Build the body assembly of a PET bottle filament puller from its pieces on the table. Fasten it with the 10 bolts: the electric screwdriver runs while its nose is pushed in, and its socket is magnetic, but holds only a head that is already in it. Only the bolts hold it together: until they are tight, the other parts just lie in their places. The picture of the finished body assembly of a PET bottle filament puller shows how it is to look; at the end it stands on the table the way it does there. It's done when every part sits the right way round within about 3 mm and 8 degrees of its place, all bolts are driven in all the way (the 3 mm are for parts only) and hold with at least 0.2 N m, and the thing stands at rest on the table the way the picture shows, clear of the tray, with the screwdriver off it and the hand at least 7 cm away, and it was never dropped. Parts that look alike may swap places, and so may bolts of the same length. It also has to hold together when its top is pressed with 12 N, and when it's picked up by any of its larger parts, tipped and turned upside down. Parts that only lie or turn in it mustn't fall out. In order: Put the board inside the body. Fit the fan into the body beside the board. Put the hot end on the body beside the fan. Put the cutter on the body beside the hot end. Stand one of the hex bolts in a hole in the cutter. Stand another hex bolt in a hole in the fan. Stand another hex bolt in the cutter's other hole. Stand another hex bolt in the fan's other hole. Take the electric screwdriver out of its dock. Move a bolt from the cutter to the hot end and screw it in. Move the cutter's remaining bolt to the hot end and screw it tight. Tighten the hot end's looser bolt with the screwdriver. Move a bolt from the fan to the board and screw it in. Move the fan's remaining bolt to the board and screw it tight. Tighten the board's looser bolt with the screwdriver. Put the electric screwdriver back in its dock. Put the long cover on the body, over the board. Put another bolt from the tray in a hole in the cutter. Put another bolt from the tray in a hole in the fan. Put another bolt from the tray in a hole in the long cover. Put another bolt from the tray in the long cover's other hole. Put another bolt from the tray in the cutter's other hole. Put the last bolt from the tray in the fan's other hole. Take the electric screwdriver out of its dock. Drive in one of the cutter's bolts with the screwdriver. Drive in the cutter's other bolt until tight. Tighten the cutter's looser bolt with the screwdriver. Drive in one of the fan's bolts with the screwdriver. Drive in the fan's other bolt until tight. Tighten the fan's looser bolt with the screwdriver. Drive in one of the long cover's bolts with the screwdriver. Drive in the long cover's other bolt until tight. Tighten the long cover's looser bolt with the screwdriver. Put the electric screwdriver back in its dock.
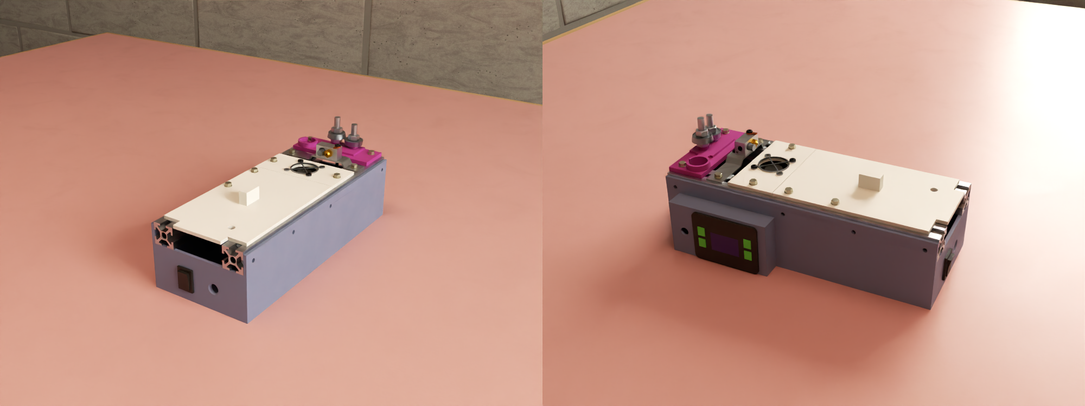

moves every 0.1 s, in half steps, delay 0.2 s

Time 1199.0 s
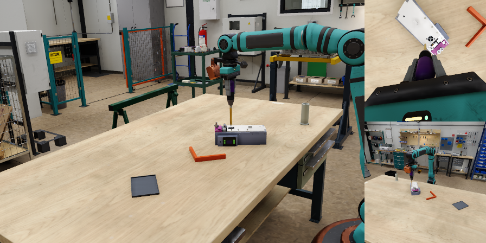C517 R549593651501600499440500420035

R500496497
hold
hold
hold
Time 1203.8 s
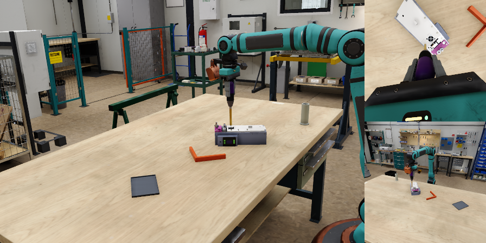C517 R549594651501600499440500420035

R500504497
hold
hold
hold
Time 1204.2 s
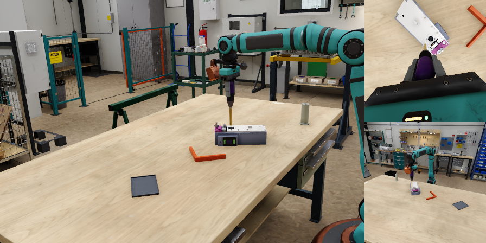C517 R549594651501600499440500420035

hold
hold
hold
hold
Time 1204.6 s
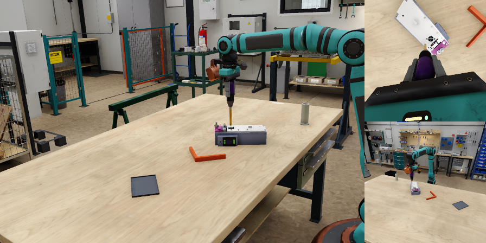C517 R549595651501600499440500420035

hold
hold
hold
hold
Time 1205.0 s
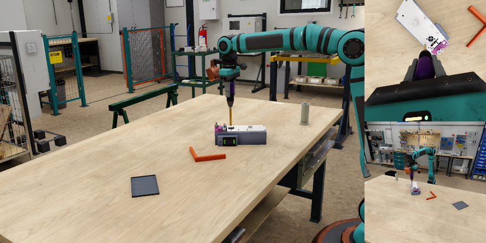C517 R549595651501600499440500420035

hold
hold
hold
hold
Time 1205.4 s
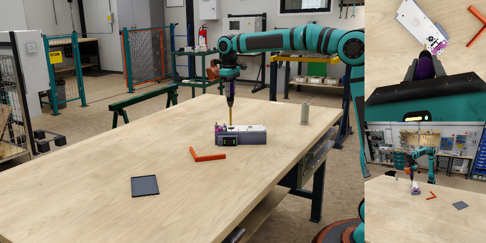C517 R549595651501600499440500420035

hold
hold
hold
hold
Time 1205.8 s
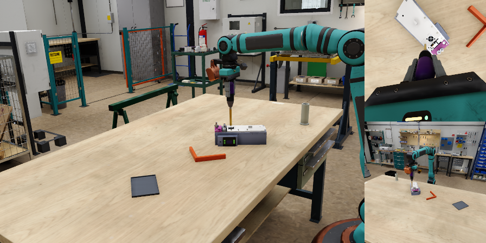C517 R549595651501600499440500420035

hold
hold
hold
hold
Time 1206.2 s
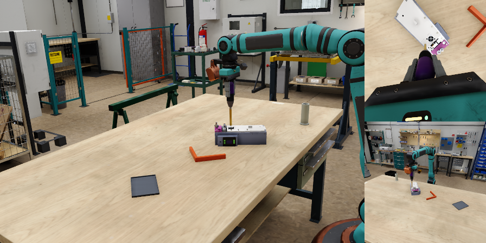C517 R549595651501600499440500420035

hold
hold
R502504499
hold
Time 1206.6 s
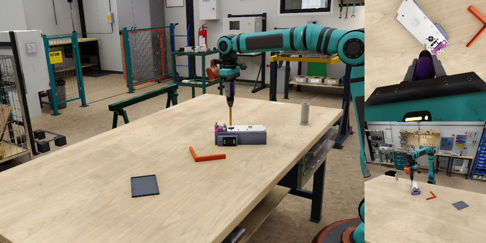C517 R549595651501600499440500420035

hold
hold
hold
hold
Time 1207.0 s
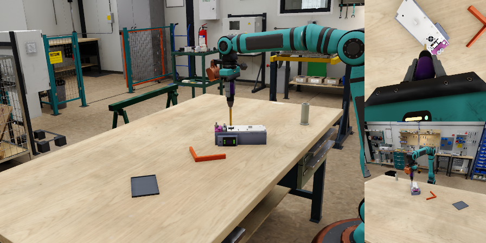C517 R549595651501600499440500420035

hold
hold
hold
hold
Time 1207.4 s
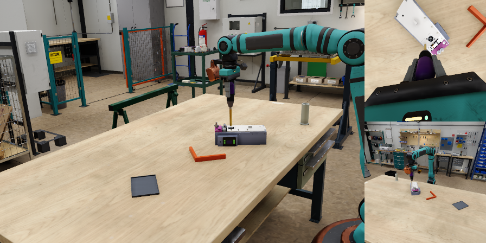C517 R549595651501600499440500420035

hold
hold
hold
hold
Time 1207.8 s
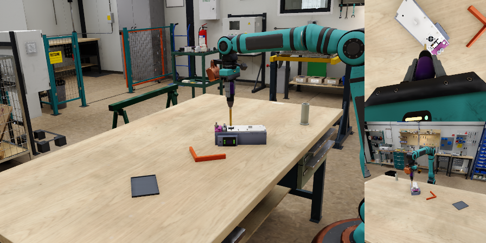C517 R549595651501600499440500420035

hold
hold
hold
hold
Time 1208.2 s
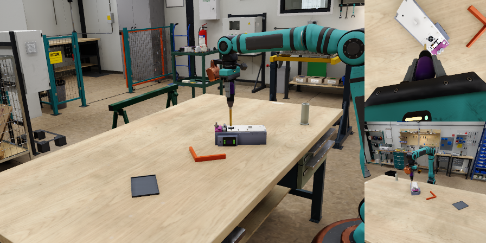C517 R549595651501600499440500420035

hold
hold
hold
hold
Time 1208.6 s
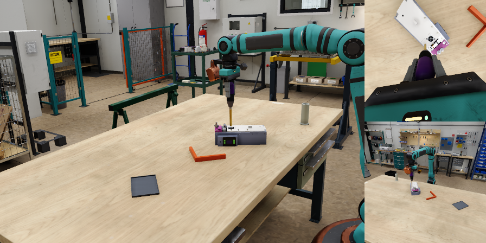C517 R549595651501600499440500420035

hold
hold
hold
hold
